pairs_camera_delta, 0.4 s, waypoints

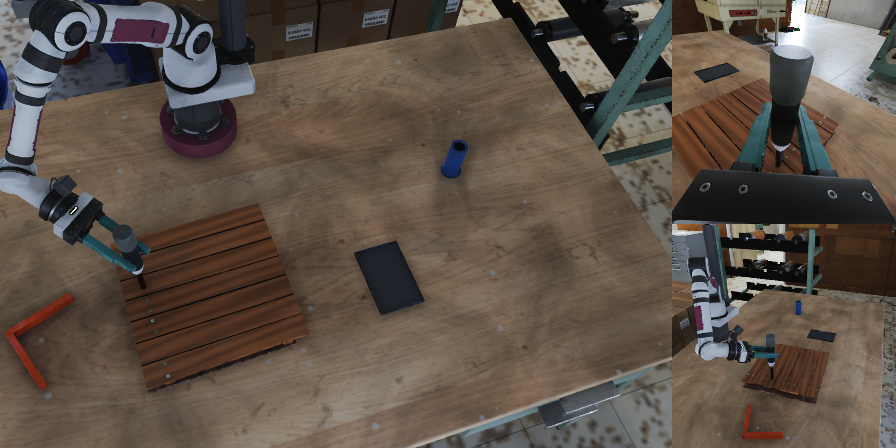R -348 58 1154, 81 58 9, -47 74 -49, 29. Camera 1210, 8 -52 -85

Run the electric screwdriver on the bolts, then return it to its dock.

position x=+0 y=+1 z=+0 rotation rx=-0.7 ry=+3.4 rz=+5.5 grip=-29
